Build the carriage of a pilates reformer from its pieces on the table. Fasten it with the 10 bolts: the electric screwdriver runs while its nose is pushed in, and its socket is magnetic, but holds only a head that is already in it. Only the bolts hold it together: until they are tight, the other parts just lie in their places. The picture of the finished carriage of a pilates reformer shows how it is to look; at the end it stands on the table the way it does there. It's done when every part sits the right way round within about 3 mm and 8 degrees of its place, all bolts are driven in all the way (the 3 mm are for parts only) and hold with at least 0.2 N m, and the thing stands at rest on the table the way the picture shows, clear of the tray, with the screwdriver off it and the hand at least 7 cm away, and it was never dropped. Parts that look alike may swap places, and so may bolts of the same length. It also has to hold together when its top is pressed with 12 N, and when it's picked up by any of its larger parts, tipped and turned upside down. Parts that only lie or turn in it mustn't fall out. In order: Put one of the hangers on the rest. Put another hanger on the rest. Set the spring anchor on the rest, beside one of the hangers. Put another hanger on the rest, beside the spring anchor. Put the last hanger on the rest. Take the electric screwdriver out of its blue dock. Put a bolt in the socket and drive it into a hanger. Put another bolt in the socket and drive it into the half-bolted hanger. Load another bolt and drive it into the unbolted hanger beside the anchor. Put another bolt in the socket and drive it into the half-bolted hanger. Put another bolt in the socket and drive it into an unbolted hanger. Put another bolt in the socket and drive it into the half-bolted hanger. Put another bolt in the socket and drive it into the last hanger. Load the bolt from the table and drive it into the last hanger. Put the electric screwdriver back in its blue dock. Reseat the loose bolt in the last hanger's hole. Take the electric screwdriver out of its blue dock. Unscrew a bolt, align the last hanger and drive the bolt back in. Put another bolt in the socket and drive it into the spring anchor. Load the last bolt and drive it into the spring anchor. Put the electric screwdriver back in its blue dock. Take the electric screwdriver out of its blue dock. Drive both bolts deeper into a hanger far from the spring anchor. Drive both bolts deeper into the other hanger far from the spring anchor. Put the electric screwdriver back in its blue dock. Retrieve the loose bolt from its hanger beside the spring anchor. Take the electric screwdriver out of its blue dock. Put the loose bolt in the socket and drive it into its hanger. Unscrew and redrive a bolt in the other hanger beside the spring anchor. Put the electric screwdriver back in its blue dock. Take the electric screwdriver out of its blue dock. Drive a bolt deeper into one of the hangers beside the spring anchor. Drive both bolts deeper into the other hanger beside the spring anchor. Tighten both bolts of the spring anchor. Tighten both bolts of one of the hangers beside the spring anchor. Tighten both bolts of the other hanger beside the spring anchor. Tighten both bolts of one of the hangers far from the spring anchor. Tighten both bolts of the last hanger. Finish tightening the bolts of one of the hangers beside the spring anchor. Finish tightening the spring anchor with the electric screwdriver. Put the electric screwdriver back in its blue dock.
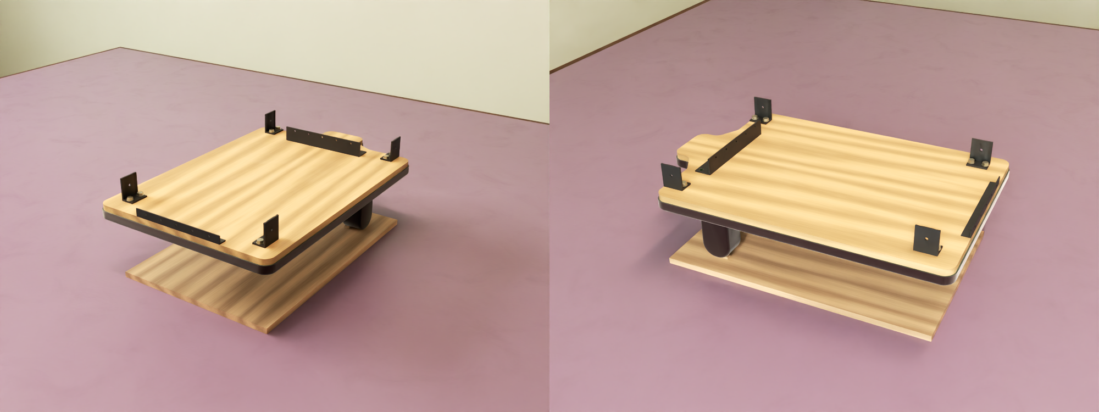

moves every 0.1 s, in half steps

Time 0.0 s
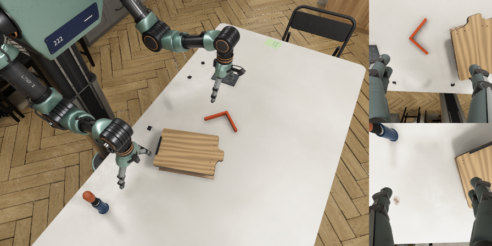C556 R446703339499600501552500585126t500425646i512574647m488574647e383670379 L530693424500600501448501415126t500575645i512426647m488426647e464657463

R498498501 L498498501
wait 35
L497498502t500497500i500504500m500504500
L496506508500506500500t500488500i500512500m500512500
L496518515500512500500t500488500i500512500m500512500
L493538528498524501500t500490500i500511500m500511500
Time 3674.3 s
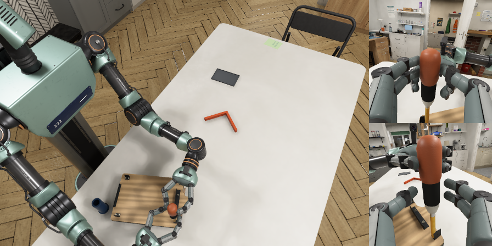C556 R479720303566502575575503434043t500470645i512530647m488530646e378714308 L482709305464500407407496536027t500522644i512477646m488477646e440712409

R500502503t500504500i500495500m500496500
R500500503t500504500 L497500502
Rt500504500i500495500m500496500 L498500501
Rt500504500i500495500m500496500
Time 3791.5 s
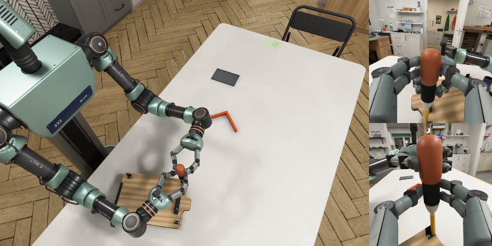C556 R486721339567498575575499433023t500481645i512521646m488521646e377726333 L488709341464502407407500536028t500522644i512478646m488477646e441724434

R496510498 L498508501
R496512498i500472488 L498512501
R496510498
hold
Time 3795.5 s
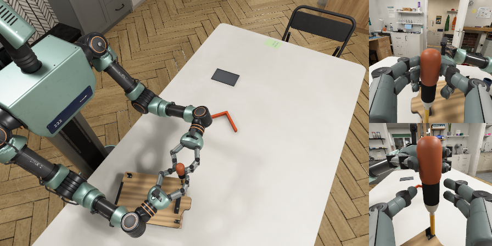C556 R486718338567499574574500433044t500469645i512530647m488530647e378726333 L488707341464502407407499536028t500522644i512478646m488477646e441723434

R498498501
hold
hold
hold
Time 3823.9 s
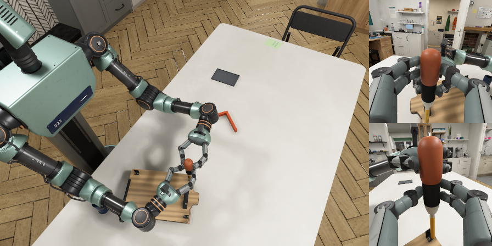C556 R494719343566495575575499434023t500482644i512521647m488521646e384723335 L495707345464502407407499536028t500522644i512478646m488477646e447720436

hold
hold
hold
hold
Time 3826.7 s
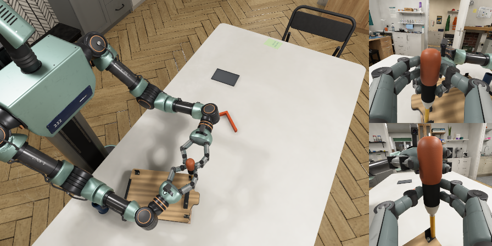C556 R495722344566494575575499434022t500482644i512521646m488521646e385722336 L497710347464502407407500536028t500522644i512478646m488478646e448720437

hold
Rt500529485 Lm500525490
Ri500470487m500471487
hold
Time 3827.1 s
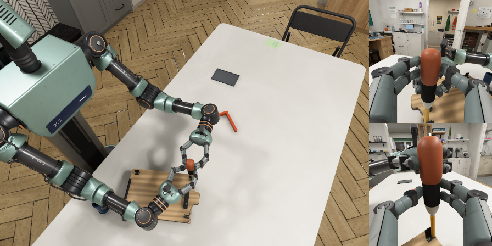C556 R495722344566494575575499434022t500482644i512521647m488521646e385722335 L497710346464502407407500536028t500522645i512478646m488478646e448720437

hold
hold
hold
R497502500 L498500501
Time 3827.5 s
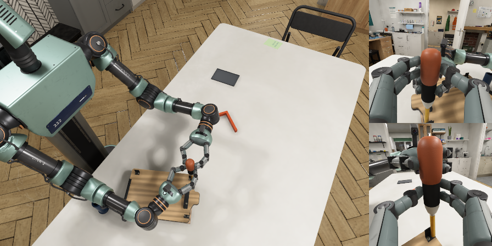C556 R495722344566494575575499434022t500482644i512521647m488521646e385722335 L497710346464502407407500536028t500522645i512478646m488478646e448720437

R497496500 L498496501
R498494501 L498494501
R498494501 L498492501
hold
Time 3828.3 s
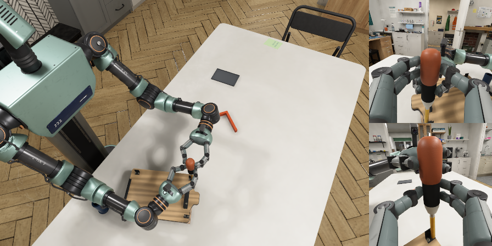C556 R495721344566494575575499434022t500481644i512521647m488521646e385722336 L497709347464502407407500536028t500522644i512478646m488477646e448720437

hold
L497500500
R497504500 L497504500
R498508501 L497508500
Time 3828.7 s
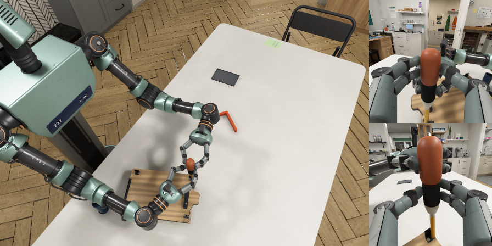C556 R495721344566494575575499434022t500481644i512521647m488521646e385722336 L497710346464502407407500536028t500522644i512478646m488477646e448720437

R498510501 L497508500
L498506501
hold
hold
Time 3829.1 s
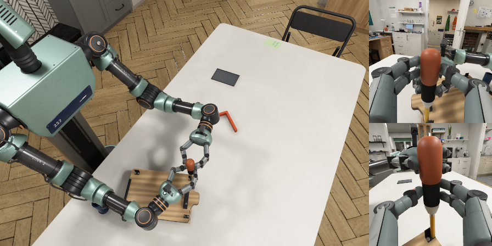C556 R495722344566494575575499434022t500481644i512521647m488521646e385722335 L497710347464502407407500536028t500522644i512478646m488477646e448720437

hold
hold
R500500500 L497498500
R500494500 L497494500
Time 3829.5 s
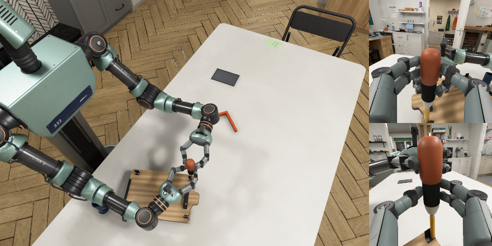C556 R495722344566494575575500434022t500481644i512521647m488520646e385722335 L497710347465502406406499535028t500522644i512477646m488477646e447720437

R500492500 L499490498
R498490501 L499490498t500469484
L497490500
hold
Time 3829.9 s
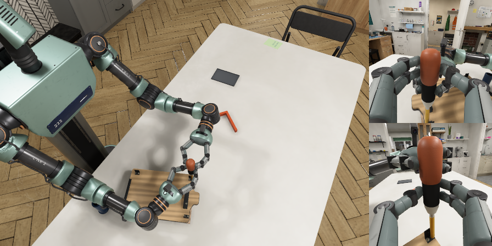C556 R495721344566495575575500434022t500481644i512521647m488520646e385722336 L497710346464502407407499536028t500522644i512477646m488477646e448720437

hold
L497494500
hold
R498498501t500529485
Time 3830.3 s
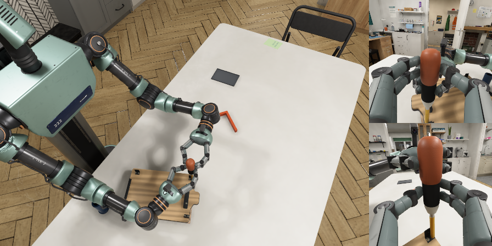C556 R495721344566494575575500434022t500481644i512521647m488520646e385722336 L497709346464502407407499536028t500522644i512478646m488477646e448720437

R498498501500496500500t500516494i500484495m500485495 L497496500500496500500
R498498501500490500500t500501500i500499500m500499500 L496496501500490500500
R498498501500488500500t500499500i500501500m500501500 L496496501500490500500
R498496501t500498500i500503500m500503500 L496494501499494498500
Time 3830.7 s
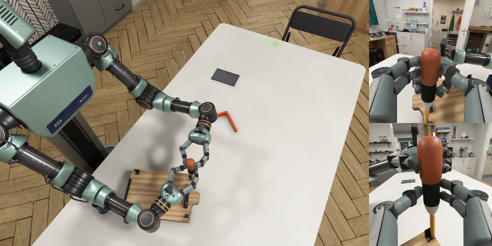C556 R496721344562494579579500438027t500479645i512523647m488522647e388720333 L497709347469502405405499531028t500522644i512477646m488477646e446722438

Rt500497500i500503500m500503500 L497494500
Rt500492500i500508500m500508500
R497494502t500491500i500506500m500506500 Li500525490
L496492501
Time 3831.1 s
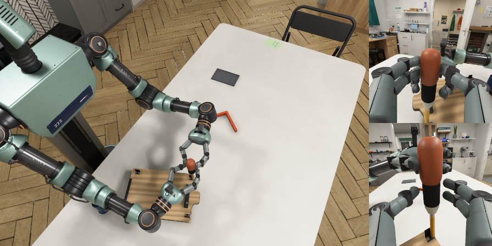C556 R496721344561494579579500438041t500471645i512529647m488529647e388719333 L497709346470502405405500530028t500522644i512477646m488477646e445722438

R496494501
R496494501 L497492500
R497492500 L498494501
R497494500 L498492501
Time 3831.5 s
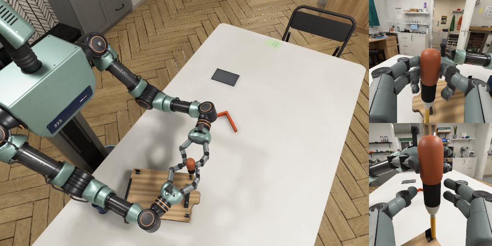C556 R496720344561494579579500438044t500469645i512530647m488529647e388719333 L497708346470502405405500530028t500522644i512477646m488477646e446722438

R497492500499502498500 L497492502500502500500
R496492501500504500500 L497492502500504500500
R495490504500508500500 L498492501500508500500
R495490504500508500500 L497490500500508500500
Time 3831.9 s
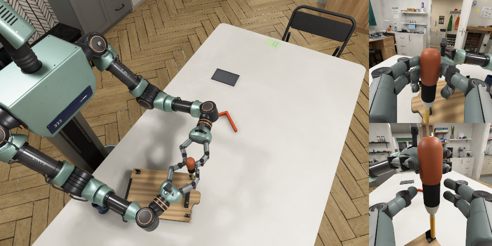C556 R495718345564495576576500435044t500469645i512530647m488529647e387721334 L497707347466502406406500534028t500522644i512477646m488477646e447721438

R496492501500508500500 L497490500500506500500
hold
L497496500500502500500
hold
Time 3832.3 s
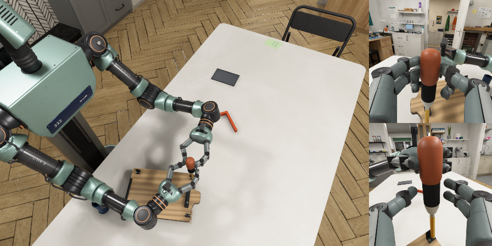C556 R495718344566495575575500433044t500469645i512530647m488529647e385722336 L497706346464502407407500536028t500522644i512477646m488477646e448719437

hold
hold
hold
hold
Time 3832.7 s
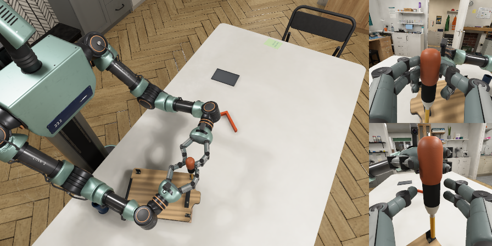C556 R495718344566495575575500434044t500469645i512530647m488529647e385722336 L497706346464502407407499536028t500522644i512477646m488477646e448719437

hold
hold
hold
hold
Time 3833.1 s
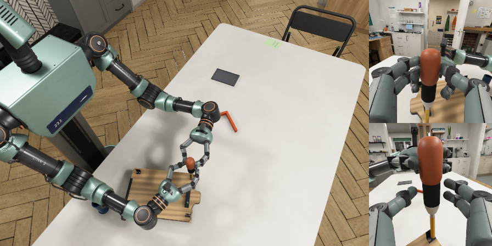C556 R495718344566495575575500434044t500469645i512530647m488529647e385722336 L497706346464502407407499536028t500522644i512477646m488477646e448719437

hold
hold
hold
hold
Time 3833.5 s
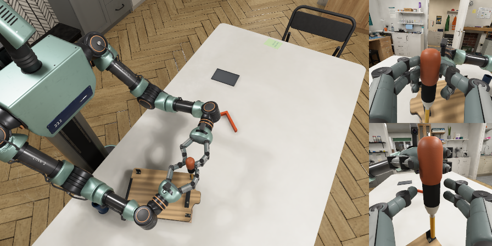C556 R495718344566495575575500434044t500469645i512530647m488529647e385722336 L497706346464502407407499536028t500522644i512477646m488477646e448719437

hold
hold
hold
hold
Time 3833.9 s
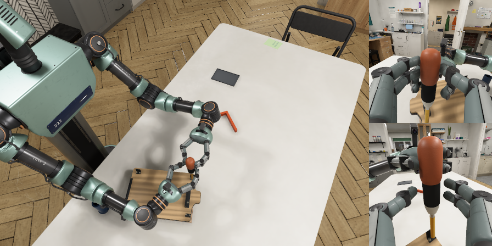C556 R495718344566495575575500434044t500469645i512530647m488529647e385722336 L497706346464502407407499536028t500522644i512477646m488477646e448719437

hold
hold
hold
hold
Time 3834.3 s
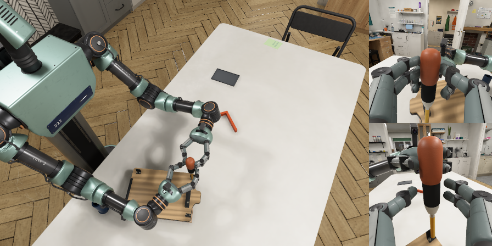C556 R495718344566495575575500434044t500469645i512530647m488529647e385722336 L497706346464502407407499536028t500522644i512477646m488477646e448719437

hold
hold
hold
hold
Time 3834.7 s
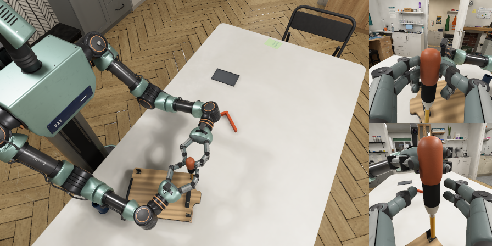C556 R495718344566495575575500434044t500469645i512530647m488529647e385722336 L497706346464502407407499536028t500522644i512477646m488477646e448719437

hold
hold
hold
hold
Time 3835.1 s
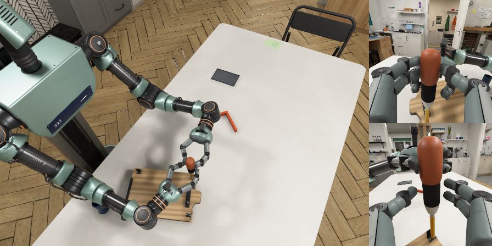C556 R495718344566495575575500434044t500469645i512530647m488529647e385722336 L497706346464502407407499536028t500522644i512477646m488477646e448719437

hold
hold
hold
hold
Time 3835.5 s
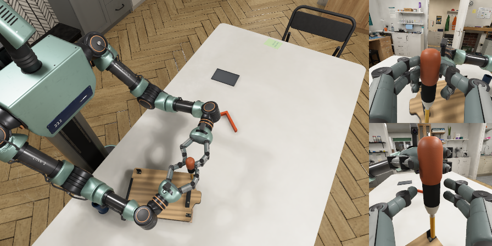C556 R495718344566495575575500434044t500469645i512530647m488529647e385722336 L497706346464502407407499536028t500522644i512477646m488477646e448719437

hold
hold
hold
hold
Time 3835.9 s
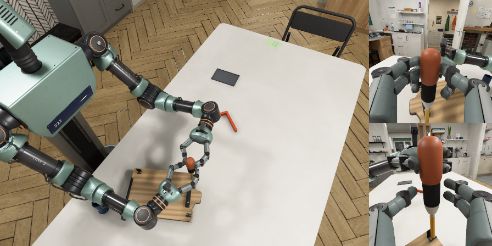C556 R495718344566495575575500434044t500469645i512530647m488529647e385722336 L497706346464502407407499536028t500522644i512477646m488477646e448719437

hold
hold
hold
hold
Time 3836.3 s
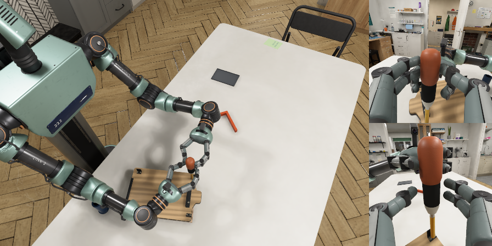C556 R495718344566495575575500434044t500469645i512530647m488529647e385722336 L497706346464502407407499536028t500522644i512477646m488477646e448719437

hold
hold
hold
hold
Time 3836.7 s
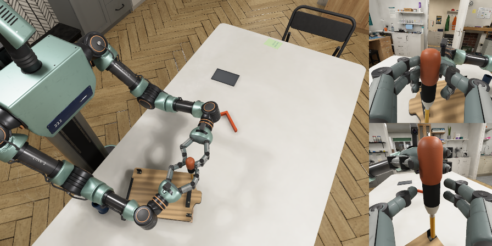C556 R495718344566495575575500434044t500469645i512530647m488529647e385722336 L497706346464502407407499536028t500522644i512477646m488477646e448719437

hold
hold
hold
hold
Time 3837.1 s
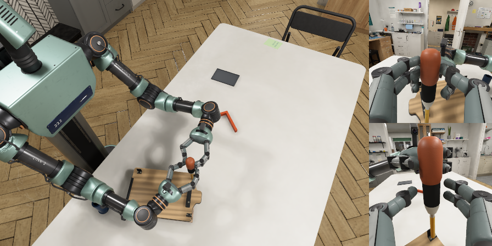C556 R495718344566495575575500434044t500469645i512530647m488529647e385722336 L497706346464502407407499536028t500522644i512477646m488477646e448719437

hold
hold
hold
hold
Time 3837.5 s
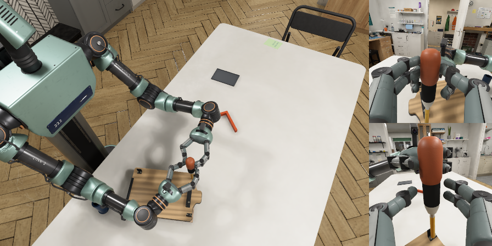C556 R495718344566495575575500434044t500469645i512530647m488529647e385722336 L497706346464502407407499536028t500522644i512477646m488477646e448719437

hold
hold
Lm500525490
hold
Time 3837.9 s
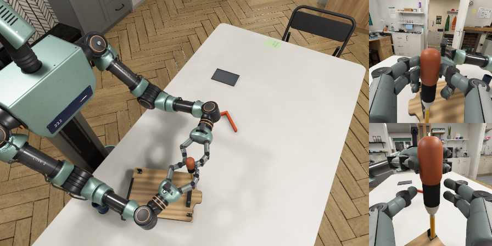C556 R495718344566495575575500434044t500469645i512530647m488529647e385722336 L497706346464502407407499536028t500522644i512477646m488477646e448719437

hold
hold
hold
hold
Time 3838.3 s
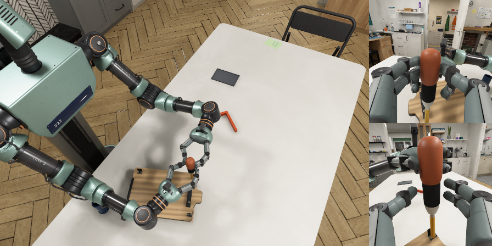C556 R495718344566495575575500434044t500469645i512530647m488529647e385722336 L497706346464502407407499536028t500522644i512477646m488477646e448719437

hold
hold
hold
hold
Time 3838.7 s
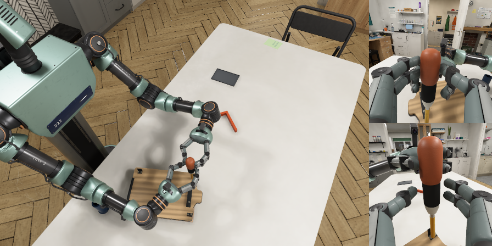C556 R495718344566495575575500434044t500469645i512530647m488529647e385722336 L497706346464502407407499536028t500522644i512477646m488477646e448719437

hold
hold
hold
hold
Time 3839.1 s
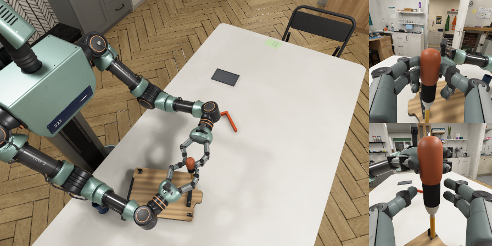C556 R495718344566495575575500434044t500469645i512530647m488529647e385722336 L497706346464502407407499536028t500522644i512477646m488477646e448719437

hold
hold
hold
hold
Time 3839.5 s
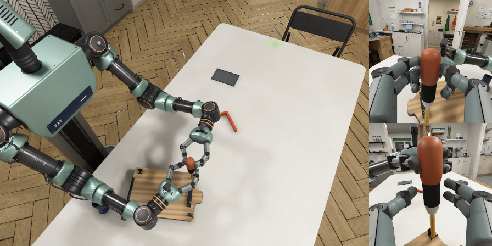C556 R495718344566495575575500434044t500469645i512530647m488529647e385722336 L497706346464502407407499536028t500522644i512477646m488477646e448719437

hold
hold
hold
hold
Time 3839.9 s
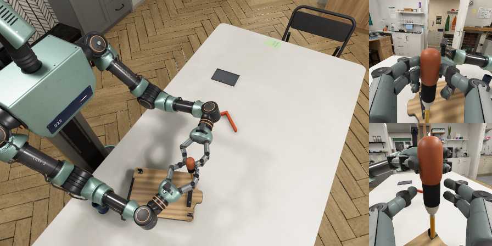C556 R495718344566495575575500434044t500469645i512530647m488529647e385722336 L497706346464502407407499536028t500522644i512477646m488477646e448719437

hold
hold
hold
hold
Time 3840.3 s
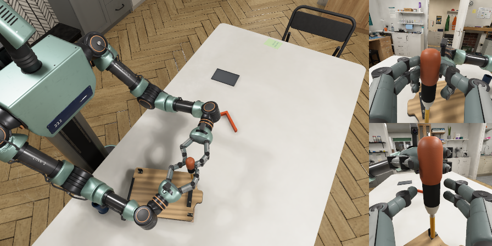C556 R495718344566495575575500434044t500469645i512530647m488529647e385722336 L497706346464502407407499536028t500522644i512477646m488477646e448719437

hold
hold
hold
hold
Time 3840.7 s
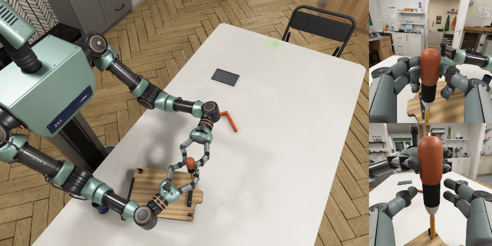C556 R495718344566495575575500434044t500469645i512530647m488529647e385722336 L497706346464502407407499536028t500522644i512477646m488477646e448719437

hold
hold
hold
hold
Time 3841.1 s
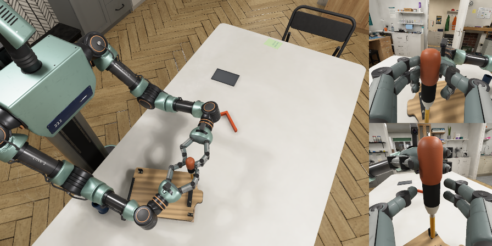C556 R495718344566495575575500434044t500469645i512530647m488529647e385722336 L497706346464502407407499536028t500522644i512477646m488477646e448719437

hold
hold
hold
hold
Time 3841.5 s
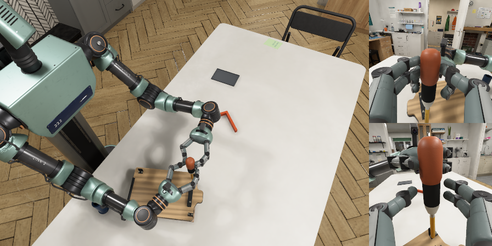C556 R495718344566495575575500434044t500469645i512530647m488529647e385722336 L497706346464502407407499536028t500522644i512477646m488477646e448719437

hold
hold
hold
hold
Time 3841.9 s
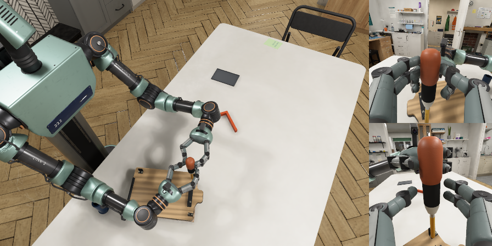C556 R495718344566495575575500434044t500469645i512530647m488529647e385722336 L497706346464502407407499536028t500522644i512477646m488477646e448719437

hold
hold
hold
hold
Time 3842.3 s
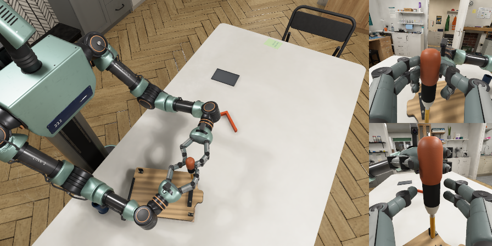C556 R495718344566495575575500434044t500469645i512530647m488529647e385722336 L497706346464502407407499536028t500522644i512477646m488477646e448719437

hold
hold
Li500526489
hold
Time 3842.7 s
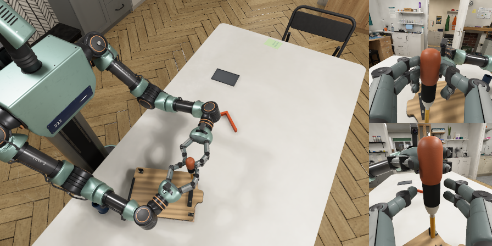C556 R495718344566495575575500434044t500469645i512530647m488529647e385722336 L497706346464502407407499536027t500522644i512478646m488477646e448719437

hold
hold
hold
hold
